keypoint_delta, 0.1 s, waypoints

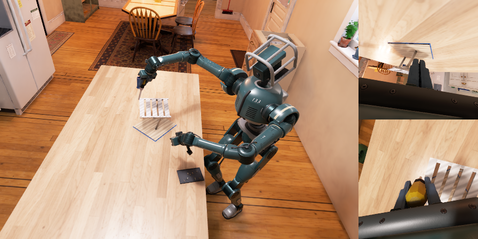R -171 869 1380, -38 90 22, 79 19 58, 28. L 61 1034 1039, -35 67 66, -88 1 -47, 2. Base. Camera 1180, 6 64 76, 100 -9 0

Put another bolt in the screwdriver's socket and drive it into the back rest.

R499492450512504508492499493 L500500500505501502497501498 B500500500
